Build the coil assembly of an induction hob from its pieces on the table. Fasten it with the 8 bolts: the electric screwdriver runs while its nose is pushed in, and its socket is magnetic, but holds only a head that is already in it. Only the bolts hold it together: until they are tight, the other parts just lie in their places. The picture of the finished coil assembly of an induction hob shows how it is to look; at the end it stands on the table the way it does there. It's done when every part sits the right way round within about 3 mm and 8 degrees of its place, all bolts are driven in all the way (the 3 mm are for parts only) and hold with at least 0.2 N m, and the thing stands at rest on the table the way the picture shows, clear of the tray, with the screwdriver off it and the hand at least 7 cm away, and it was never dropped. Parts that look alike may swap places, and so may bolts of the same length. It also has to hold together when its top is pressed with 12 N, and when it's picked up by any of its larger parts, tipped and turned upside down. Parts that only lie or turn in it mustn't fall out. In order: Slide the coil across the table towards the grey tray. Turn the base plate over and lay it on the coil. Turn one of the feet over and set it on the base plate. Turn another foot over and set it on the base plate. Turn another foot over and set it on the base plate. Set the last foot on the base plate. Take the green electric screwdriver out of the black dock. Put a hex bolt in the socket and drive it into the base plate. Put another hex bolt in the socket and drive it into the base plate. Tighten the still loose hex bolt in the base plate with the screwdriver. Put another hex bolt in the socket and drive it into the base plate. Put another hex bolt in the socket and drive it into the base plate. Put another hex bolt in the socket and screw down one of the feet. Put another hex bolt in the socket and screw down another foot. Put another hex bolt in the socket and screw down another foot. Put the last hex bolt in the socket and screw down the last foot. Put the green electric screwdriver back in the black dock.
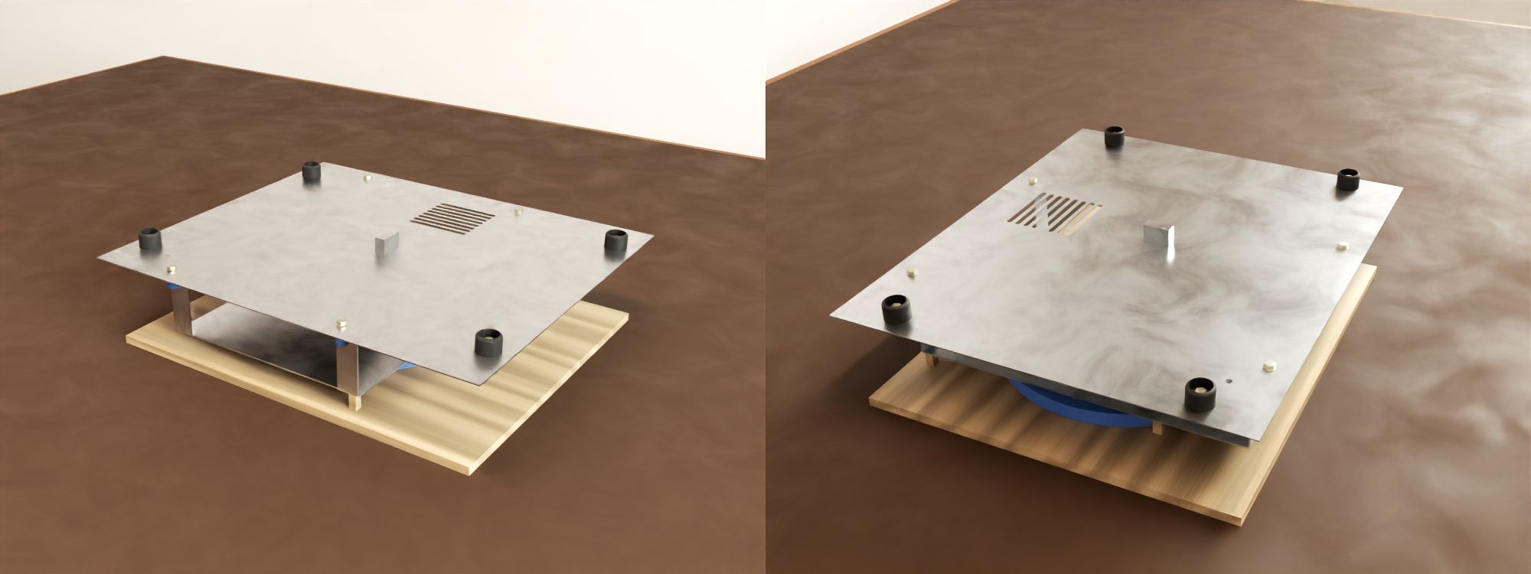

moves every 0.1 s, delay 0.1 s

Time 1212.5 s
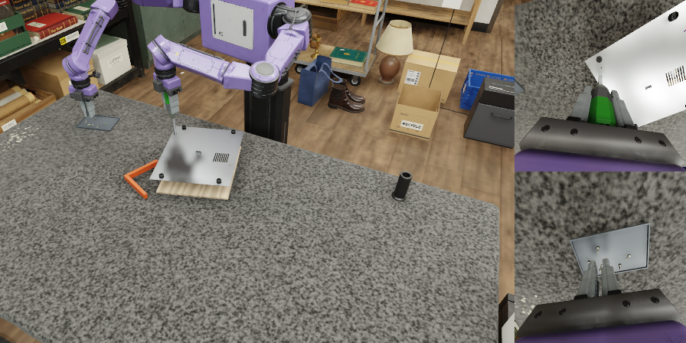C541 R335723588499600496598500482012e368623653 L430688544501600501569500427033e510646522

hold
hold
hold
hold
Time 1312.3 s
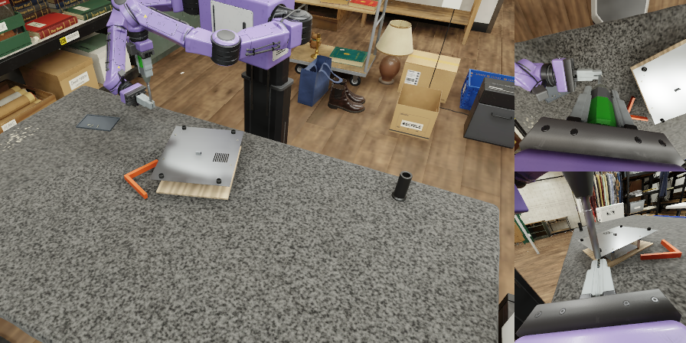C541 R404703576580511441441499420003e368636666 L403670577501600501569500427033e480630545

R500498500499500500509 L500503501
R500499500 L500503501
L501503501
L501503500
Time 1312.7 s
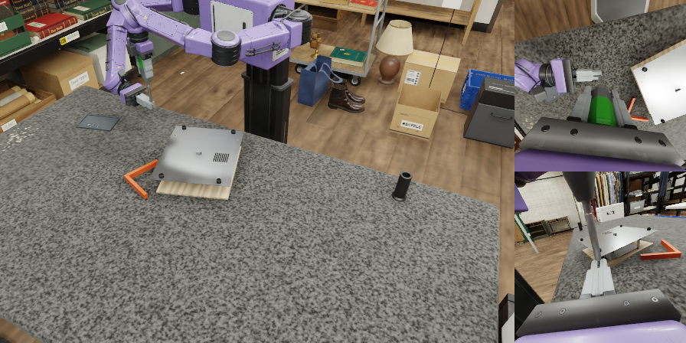C541 R404703576580511441441499420003e368636666 L403671577501600501569500427033e480631545

R501498499 L501503499
R501498499500500499500 L501503498
L501503498
L502503498
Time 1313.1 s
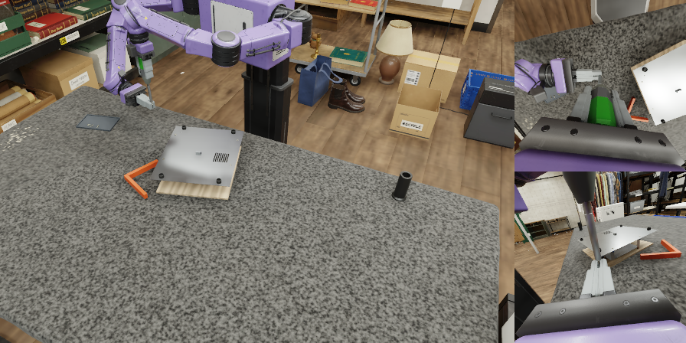C541 R404703576580511441441499420003e368636666 L404672576501600501569500427033e480631545

hold
L503502499
L502502500
L501502502
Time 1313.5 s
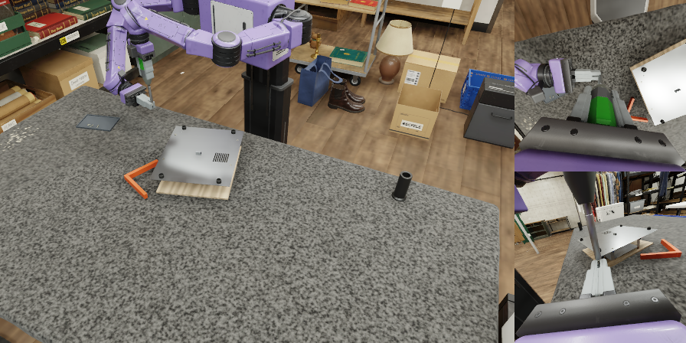C541 R404703576580511441441499420003e368636666 L404672576501600501569500427033e480631544

hold
R500498500 L500501502
hold
L500499501
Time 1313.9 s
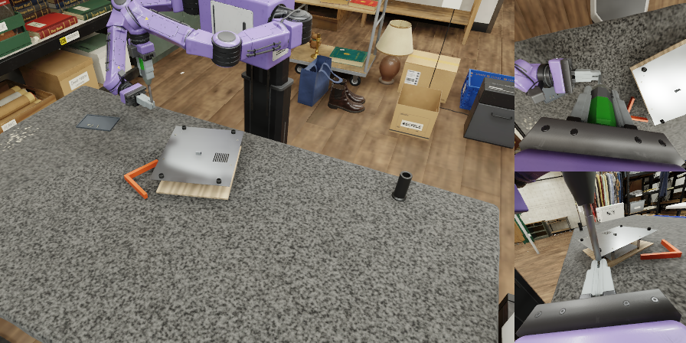C541 R404703576580511441441499419003e368636666 L404672576501600501569500428033e480631544

L500498500
L500498500
hold
hold
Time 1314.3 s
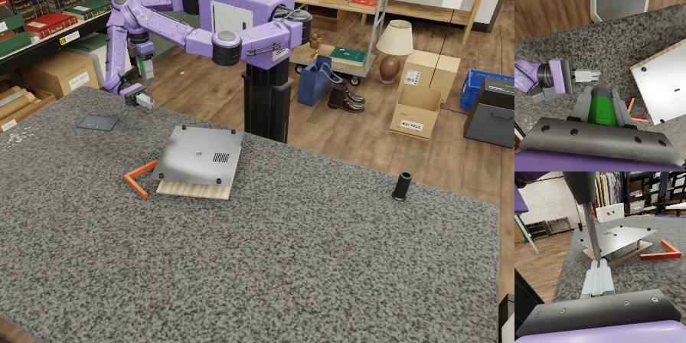C541 R404703576580510441441499419003e368636666 L404671576501600501569500427033e480631544

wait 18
R501500500500500500515
R501500500500500500509
hold
hold
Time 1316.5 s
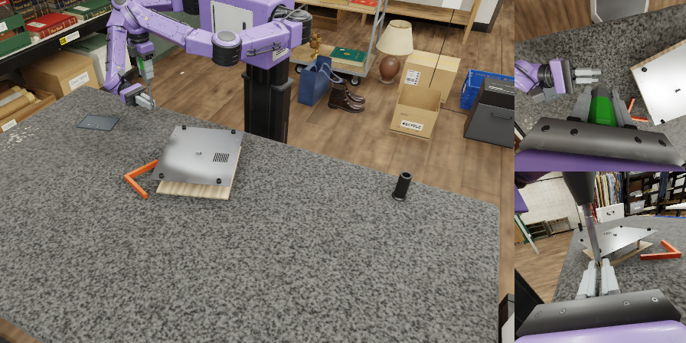C541 R404703576580510441441499419011e368636666 L404672576501600501569500427033e480631544

hold
hold
hold
hold
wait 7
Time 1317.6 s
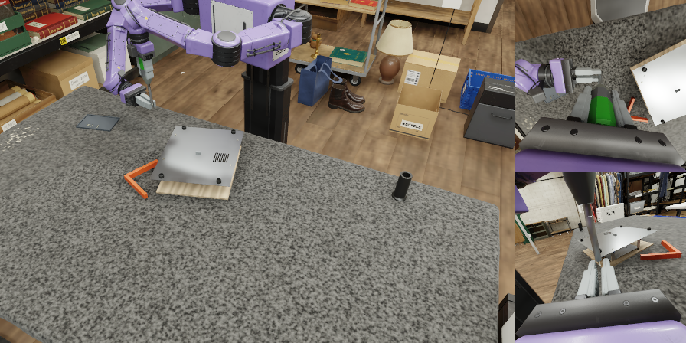C541 R404703576580510441441499419011e368636666 L404672576501600501569500427033e480631544

L501497500
R500499501 L501495500e499501501
R497499503 L501490499
R493499506 L501487496
R487500510 L504488485
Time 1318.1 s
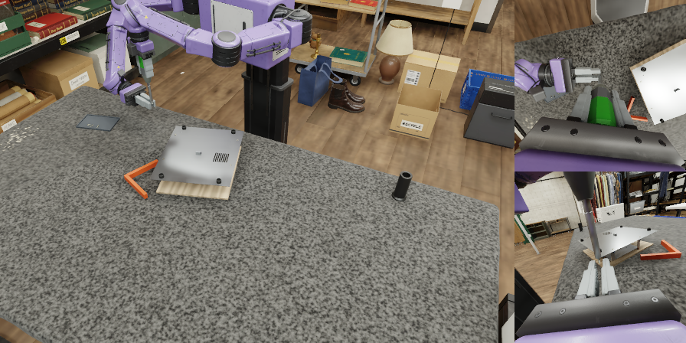C541 R404702576580510441441499419011e368636666 L404670576501600501569500427033e480631544

R482499514 L508491470
R478499517 L512494454e518502478
R477499516499498502500 L516496443
R479500510497494508500 L518498437e525507475
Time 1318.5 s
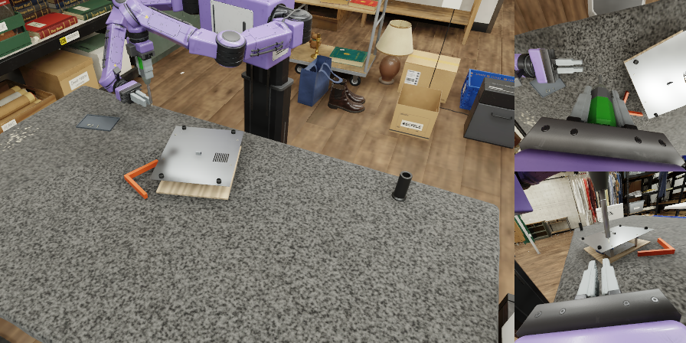C541 R397702581580510441441499420011e368636669 L407667565501600501569501427033e484629540

R481501504494490515500e498494491 L519499434
R481502499491485522500 L519500434
R480503497489481526500 L519502433
R476499496488479529500 L518499433
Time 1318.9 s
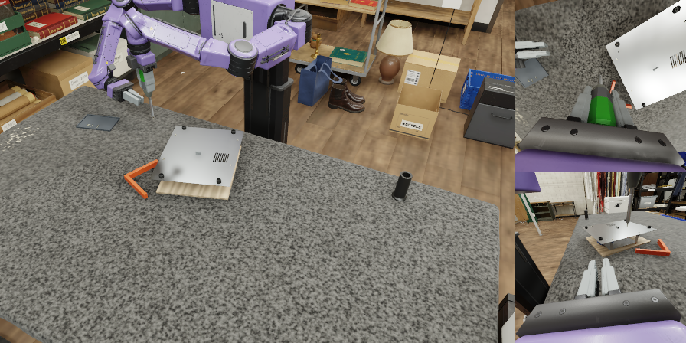C541 R390703583584522450453483413011e368634667 L413667542501600502569501427033e492633531

R474500496488478531500 L519501434e519503487
R473501496488478531500e499486483 L520503435
R472502496488477531500 L520504436
R471504496488476530500 L520505436
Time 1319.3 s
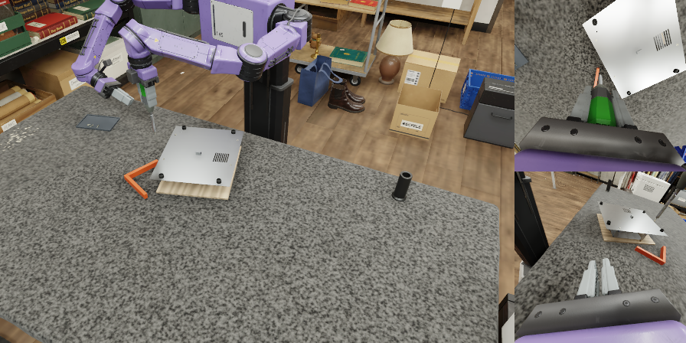C541 R381703582582547468488459410011e367629661 L419668519501600502569501427033e499633526

R470504495489475530500 L518503437e505501497
R469504495490474530500 L517503439
R469505495491474530500 L515503446
R468505495491474529500 L512502456
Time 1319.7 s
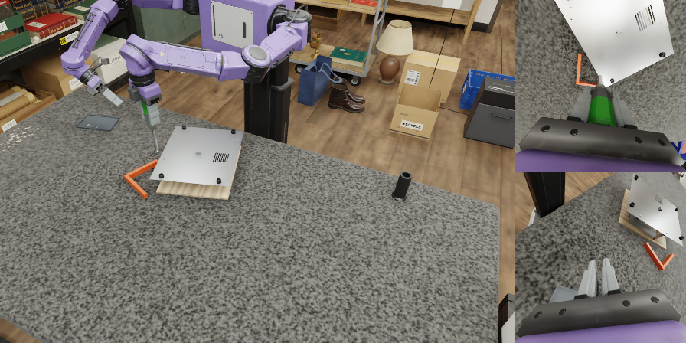C541 R370705580568571483532451419011e368625654 L425670497501600502569501427033e502634524

R468507495492473529500 L508501468
R467509495494472529500 L504501480
R466512494495472529500 L502502489
R466513494496472529500 L500503495
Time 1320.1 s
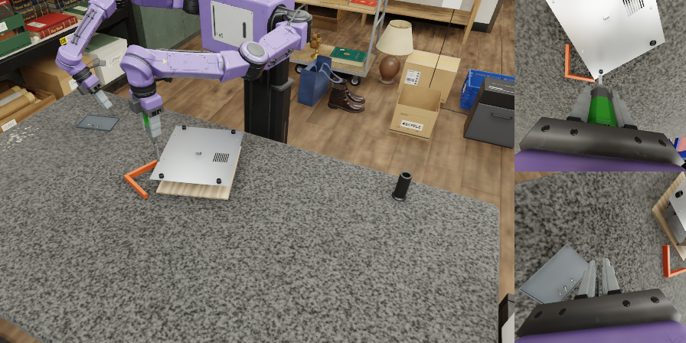C541 R359707578543590495571463440011e369621649 L428671485501600502569501427033e500632525

R466514493496472528500 L500504498
R468514493497473527500e502498492 L499504500
R471517494498476524500 L500504501
R480521495498483518500 L500504501
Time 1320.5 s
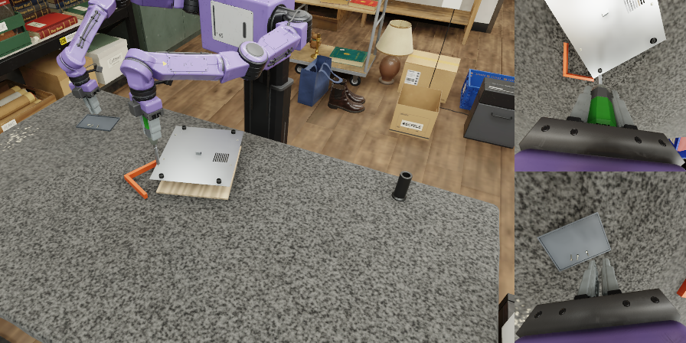C541 R347712576512599501595489470011e370619644 L428673484500600501569501427033e499632526

R489524497498491510500 L500505501
R496522500499497505500
R500517501
R501511501
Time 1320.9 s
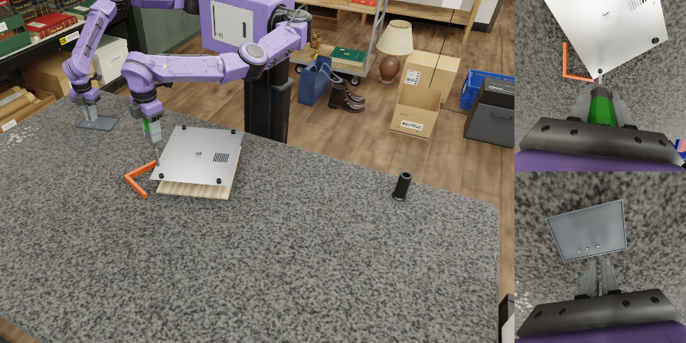C541 R342720575499600500598501482011e370621642 L428675484500600502569501427033e500633525

R501508500
hold
hold
hold
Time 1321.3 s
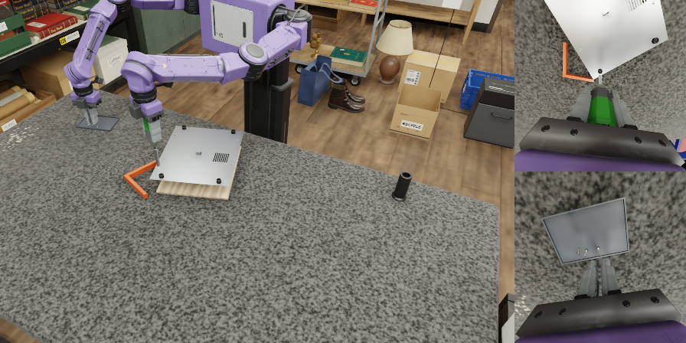C541 R342722575499600500598501481011e370623640 L428674484500600502569501427033e500633525

R501500501
hold
hold
hold
hold
